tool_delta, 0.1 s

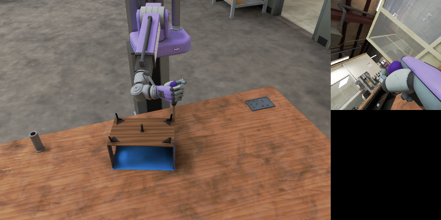R 75 676 976, 95 -12 27, 23 -27 -93, 0, tips 36 65 102, 19 31 73, 5 29 74, -8 26 70, -20 27 70. Base. Camera 1031, -2 64 77, 100 3 0

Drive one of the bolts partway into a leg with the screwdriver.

R501500501500500501500t497506497i501499483m500500499r499503484l503500483
